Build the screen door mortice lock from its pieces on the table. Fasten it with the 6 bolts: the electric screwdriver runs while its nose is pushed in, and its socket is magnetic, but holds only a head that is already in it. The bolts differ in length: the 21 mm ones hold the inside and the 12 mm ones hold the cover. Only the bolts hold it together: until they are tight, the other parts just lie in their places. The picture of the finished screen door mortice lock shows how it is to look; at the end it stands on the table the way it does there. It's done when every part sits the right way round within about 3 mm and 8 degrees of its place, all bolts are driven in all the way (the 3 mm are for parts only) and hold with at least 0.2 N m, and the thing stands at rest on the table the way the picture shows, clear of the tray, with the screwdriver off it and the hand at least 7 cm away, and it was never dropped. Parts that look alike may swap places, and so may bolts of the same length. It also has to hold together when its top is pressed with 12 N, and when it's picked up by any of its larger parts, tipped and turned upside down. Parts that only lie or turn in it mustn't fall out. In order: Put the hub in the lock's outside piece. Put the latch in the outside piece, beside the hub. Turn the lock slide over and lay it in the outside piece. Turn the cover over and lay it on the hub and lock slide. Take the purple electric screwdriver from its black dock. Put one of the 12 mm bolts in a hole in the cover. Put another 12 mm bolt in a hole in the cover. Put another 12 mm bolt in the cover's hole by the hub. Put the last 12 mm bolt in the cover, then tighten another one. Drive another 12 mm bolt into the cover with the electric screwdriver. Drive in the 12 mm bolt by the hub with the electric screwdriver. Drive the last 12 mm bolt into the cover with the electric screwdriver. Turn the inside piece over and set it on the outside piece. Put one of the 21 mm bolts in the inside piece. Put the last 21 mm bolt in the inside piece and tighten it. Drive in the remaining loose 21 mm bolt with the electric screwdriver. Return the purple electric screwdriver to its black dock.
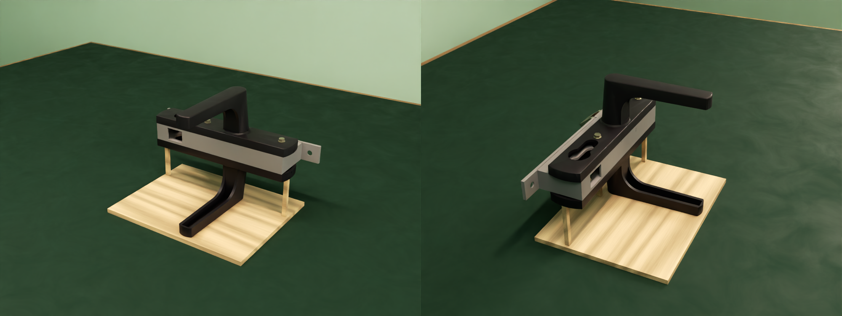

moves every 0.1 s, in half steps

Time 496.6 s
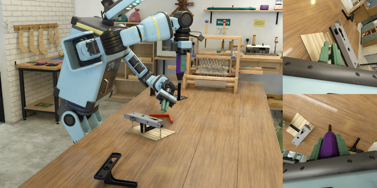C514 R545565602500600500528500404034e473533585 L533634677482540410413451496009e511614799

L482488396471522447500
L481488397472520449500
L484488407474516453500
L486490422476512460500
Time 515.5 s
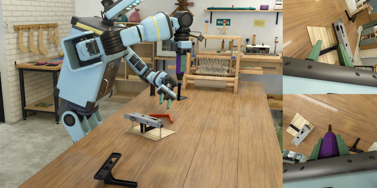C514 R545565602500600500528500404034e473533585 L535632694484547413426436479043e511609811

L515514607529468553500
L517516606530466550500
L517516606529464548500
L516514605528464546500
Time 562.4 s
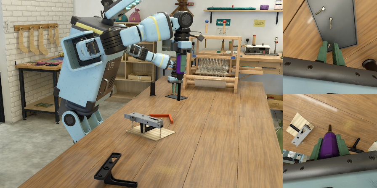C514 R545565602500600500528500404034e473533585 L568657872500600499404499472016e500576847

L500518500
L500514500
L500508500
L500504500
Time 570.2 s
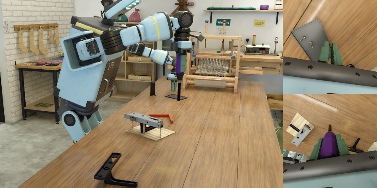C514 R545565602500600500528500404034e473533585 L562648848492598485402489482009e494568852

L476480389476512507500
L477480391476512507500
L476482393476512507500
L477482391476512507500
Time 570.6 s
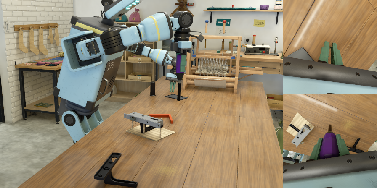C514 R545565602500600500528500404034e473533585 L557644824485594470402482493009e493567853

L477482391476512507500
L478480390475512505500
L477478391475510505500
L477478391475510505500
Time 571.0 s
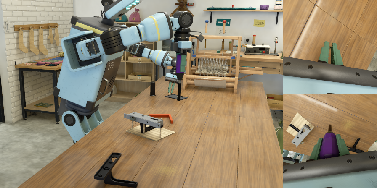C514 R545565602500600500528500404034e473533585 L552640800478587455403478505009e494570852

L478480392477510504500
L477478391477510504500
L476478393476510503500
L477478395476510503500
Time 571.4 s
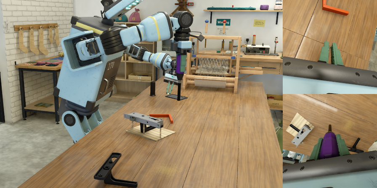C514 R545565602500600500528500404034e473533585 L547635777472577443404477517009e497577848

L476478393474510504500
L476478393473510502500
L476480393475508501500
L478478392475508501500
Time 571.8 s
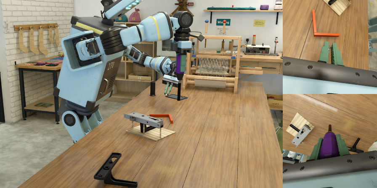C514 R545565602500600500528500404034e473533585 L541630754466565432406480527009e500587842

L478478392475508501500
L479476394475506501500
L477476395475506501500
L477476395475506501500
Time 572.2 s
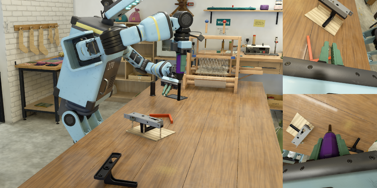C514 R545565602500600500528500404034e473533585 L537625731462551423408485536009e504597831

L477476395475506501500
L476478398474504499500e515540440
L475478396474504499500
L475478396474504499500
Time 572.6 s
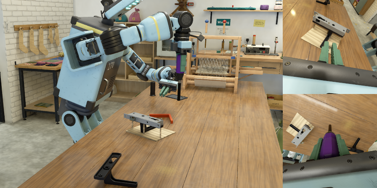C514 R545565602500600500528500404034e473533585 L531620708458536417409492542009e508607818

L478478401476504498500
L482482415478502499500
L487486435484502500500
L491490457488502500500
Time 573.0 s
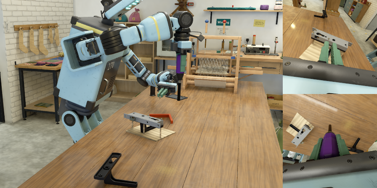C514 R545565602500600500528500404034e473533585 L528617691456524413411498545009e509614804

L494494474
L496496486497500499500
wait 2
L500500500
hold
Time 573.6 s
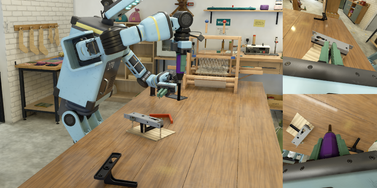C514 R545565602500600500528500404034e473533585 L527616689456522413411500545009e509615800

hold
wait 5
B496498500
B485492500
B471484500
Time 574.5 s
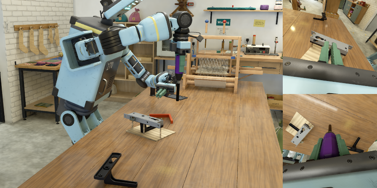C514 R544566602500600500528500404034e470533584 L526616688456522413411499545009e506615800

B459477500
B453474500
B452473500
B457476500
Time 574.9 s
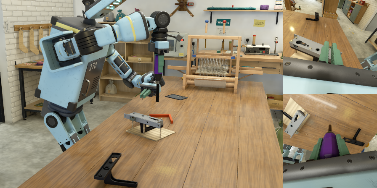C514 R518565595500600500528500404034e449533579 L500616681456522413411500545009e485615794

B466481500
B479489500
hold
hold
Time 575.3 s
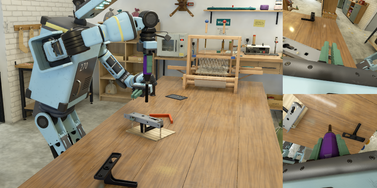C514 R509565592501600500528500404034e438533576 L492616679456522413411500545009e474615791

hold
hold
hold
hold
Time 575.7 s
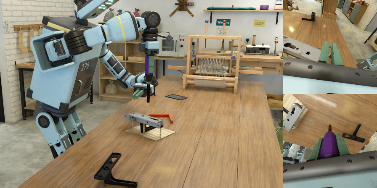C514 R510565593500600500528500404034e439533576 L493616680456522413411500545009e475615791

hold
hold
hold
hold
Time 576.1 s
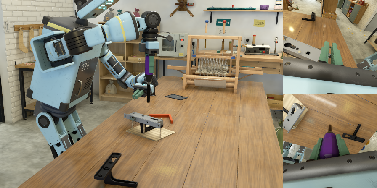C514 R510565593500600500528500404034e438533576 L493616680456522413411500545009e475615791

hold
hold
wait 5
L500506500
L500516500
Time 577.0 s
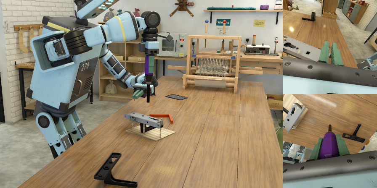C514 R510565593500600500528500404034e438533576 L493617680456522413411500545009e474615791

L497530499
L499542498
L499548498
L500548500
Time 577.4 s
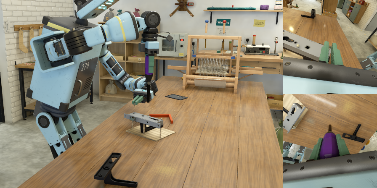C514 R510565593500600500528500404034e438533576 L493626679456522413411500545009e472617790

L500538500
L500522500
L500512500
L500508500
